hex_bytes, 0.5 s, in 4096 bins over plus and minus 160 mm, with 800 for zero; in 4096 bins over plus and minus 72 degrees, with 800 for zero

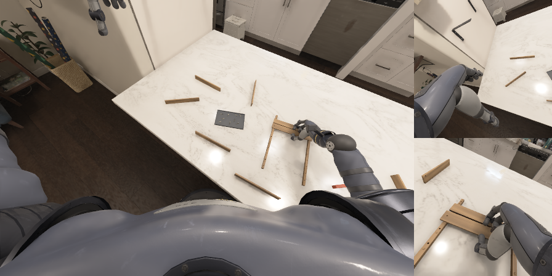R 416 586 338, -31 92 22, 41 -8 91, 12, tips 17 29 107, 18 65 108, 6 45 62, -10 43 56, -22 42 51. L -197 132 358, 0 100 0, 3 0 -100, 96, tips 15 12 123, 21 -106 124, 4 -106 125, -13 -107 122, -28 -104 102. Base. Camera 595, 0 89 47, 100 0 0

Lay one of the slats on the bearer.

7EA7F57FD7C07FE7D7FFF8067E180D7FD81680C800800800800800800800800800800800800800800800000800800800800800800800800800800800800800800800800800800
